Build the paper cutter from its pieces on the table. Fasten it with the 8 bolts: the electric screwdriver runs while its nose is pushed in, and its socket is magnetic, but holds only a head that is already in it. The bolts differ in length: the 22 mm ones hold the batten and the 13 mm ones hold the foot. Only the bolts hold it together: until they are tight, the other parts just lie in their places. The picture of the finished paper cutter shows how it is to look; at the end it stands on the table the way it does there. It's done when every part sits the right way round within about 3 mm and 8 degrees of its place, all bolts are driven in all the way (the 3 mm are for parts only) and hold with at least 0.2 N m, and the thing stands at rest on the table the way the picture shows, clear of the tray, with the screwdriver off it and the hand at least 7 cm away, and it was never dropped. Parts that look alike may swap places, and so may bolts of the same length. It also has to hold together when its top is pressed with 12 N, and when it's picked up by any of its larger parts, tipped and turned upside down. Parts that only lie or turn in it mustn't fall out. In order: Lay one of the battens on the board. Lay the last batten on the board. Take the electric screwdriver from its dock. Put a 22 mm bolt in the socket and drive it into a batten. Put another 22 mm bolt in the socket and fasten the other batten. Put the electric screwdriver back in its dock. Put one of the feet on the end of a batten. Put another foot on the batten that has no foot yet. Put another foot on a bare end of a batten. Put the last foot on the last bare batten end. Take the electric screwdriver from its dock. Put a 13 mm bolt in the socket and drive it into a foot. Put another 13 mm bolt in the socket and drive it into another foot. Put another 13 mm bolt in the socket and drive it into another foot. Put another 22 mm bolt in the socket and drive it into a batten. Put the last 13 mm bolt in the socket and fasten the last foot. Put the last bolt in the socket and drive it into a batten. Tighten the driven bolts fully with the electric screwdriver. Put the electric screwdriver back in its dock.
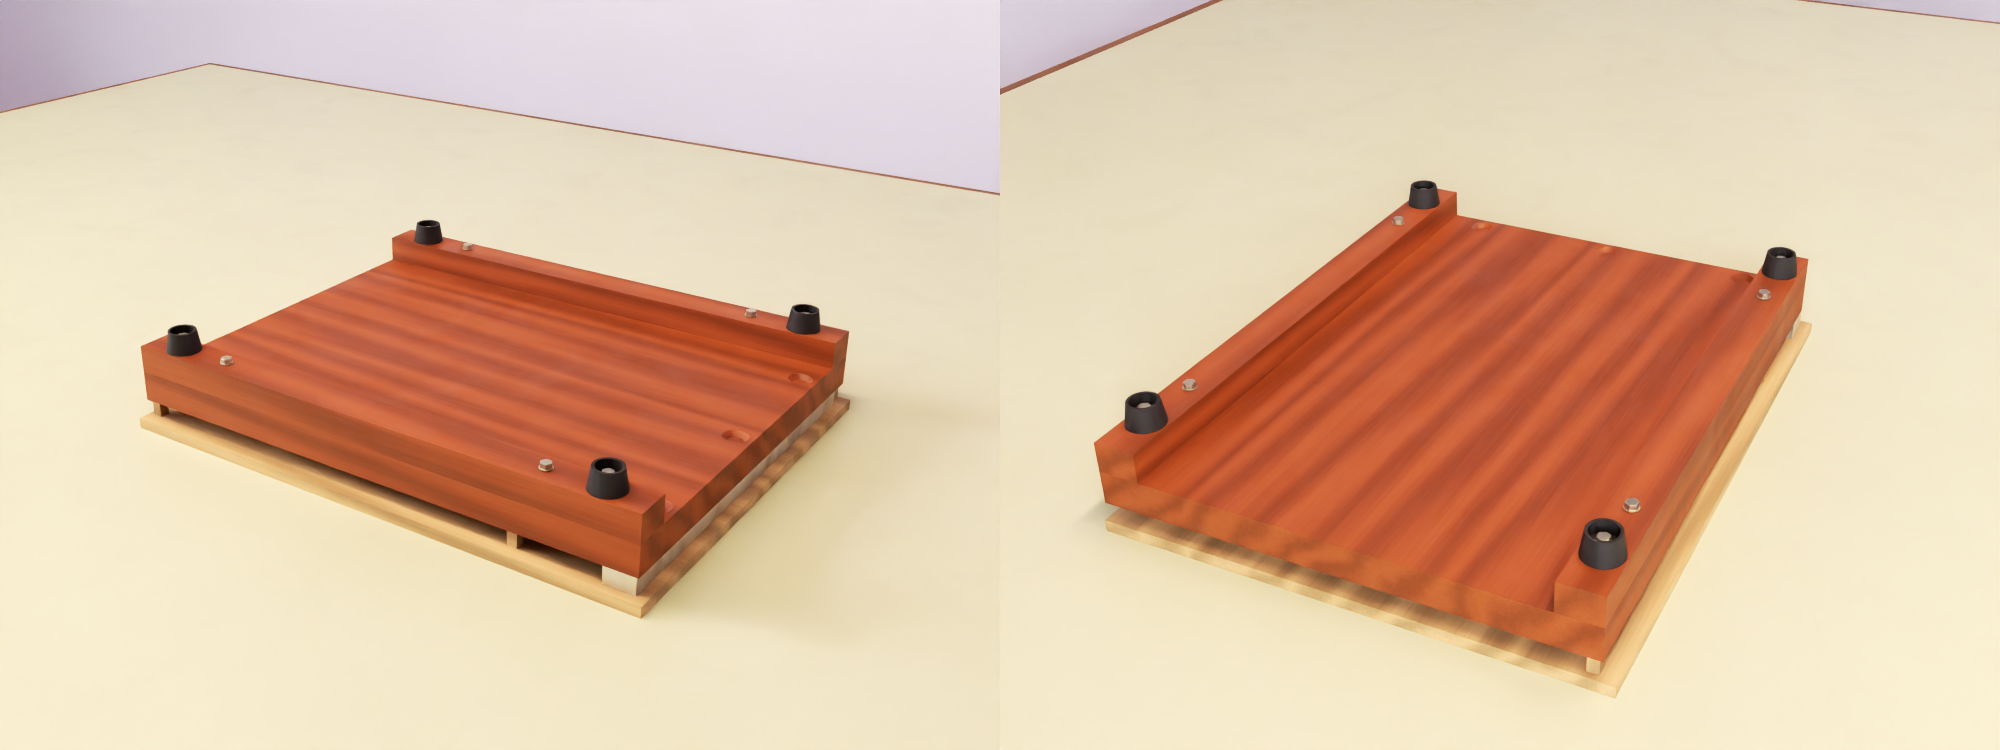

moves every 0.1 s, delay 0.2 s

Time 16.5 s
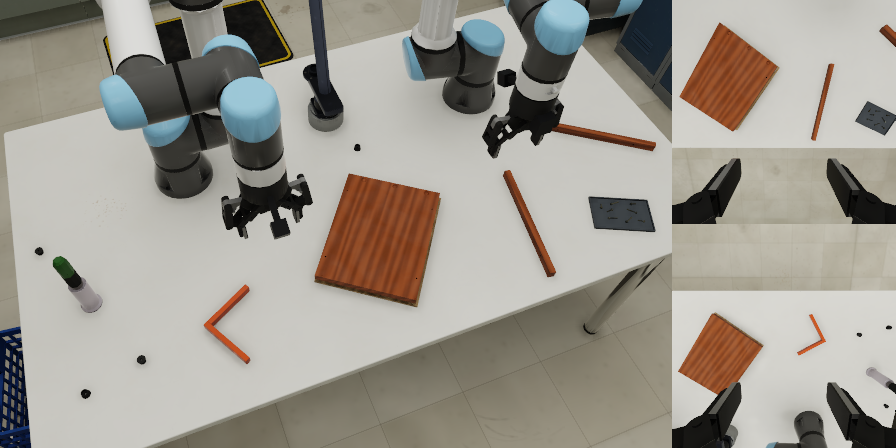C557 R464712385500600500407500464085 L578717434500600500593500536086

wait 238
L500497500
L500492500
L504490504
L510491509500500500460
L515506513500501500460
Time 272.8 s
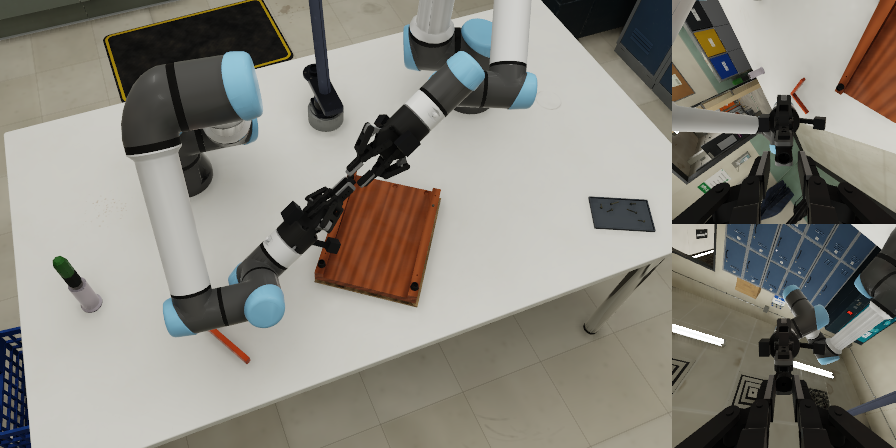C557 R497736425571450549471543586017 L503732428429550450564575484030

hold
hold
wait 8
L500500500500500500470
hold
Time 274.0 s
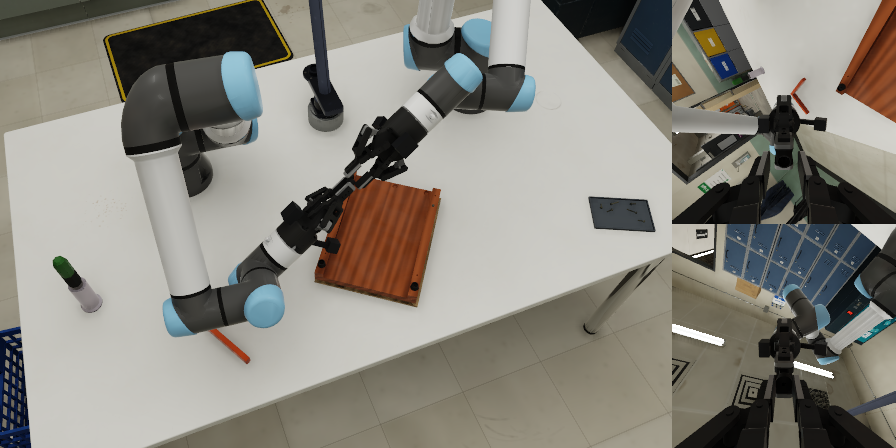C557 R497736425571450549471543586017 L502732428429550450564575484030

hold
hold
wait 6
R500500500500500500514
R500500500500500500512
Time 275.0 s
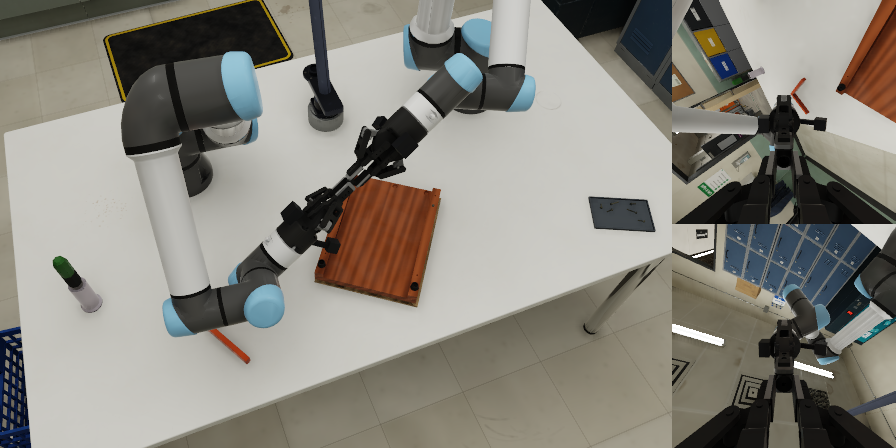C557 R497736424571450549471543586017 L502732428429550450564575484016

hold
hold
hold
hold
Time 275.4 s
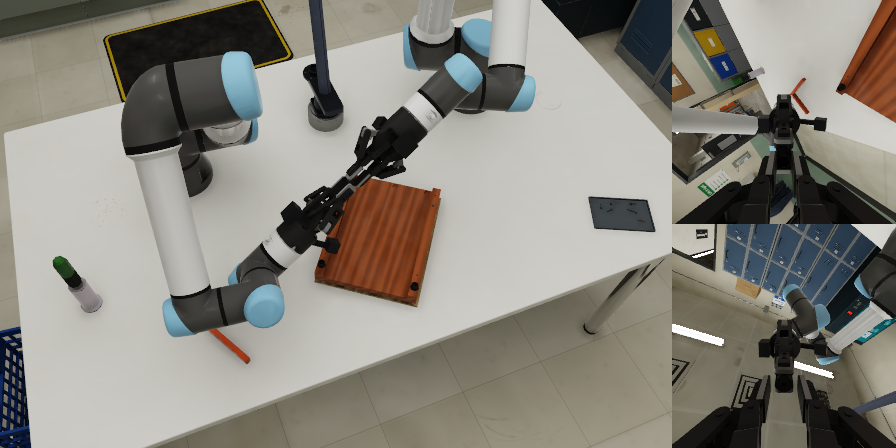C557 R497736424571450549471543586030 L502732428429550450564575484016

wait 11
L501499500
R496503498 L503497502
R491506495 L507496505
R482510490 L515501511501500498500
R474514486499500501518 L522509516503500496500
R465514485495500504500 L528517519506500492500
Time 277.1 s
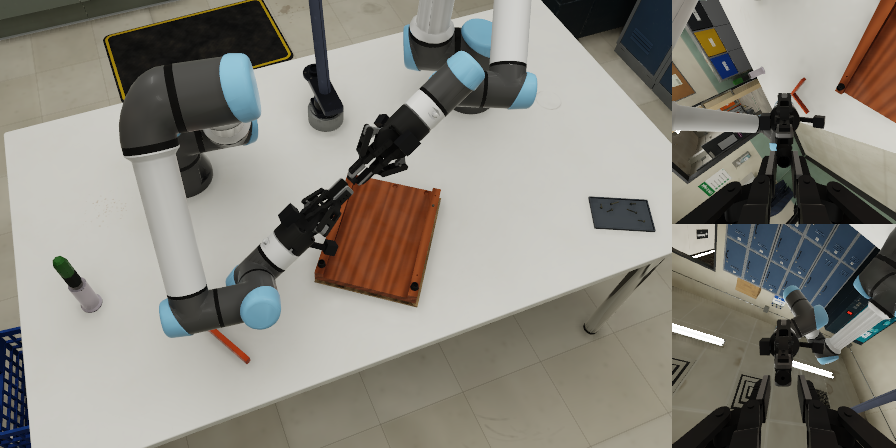C557 R495737423571450549471543586030 L504731429429549450564575484016

R457511486490501507500 L531524520509500487500
R453507488487502510500 L532528521511500483500
R452504488484502512500 L533530522513500480500
R454502489481502513500 L533530523515500479500
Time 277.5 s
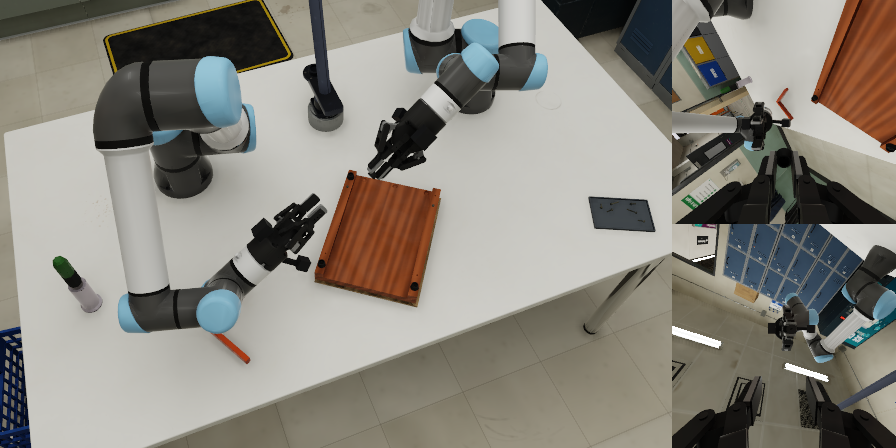C557 R480743417574457551470547583048 L515738437434560454571570489016

R454502490480501514500 L534531524516500478500
R453501491479500515500 L534531523515500477500
R453501492478500516500 L533531521515500477500
R453500493477499517500 L532532520515500478500
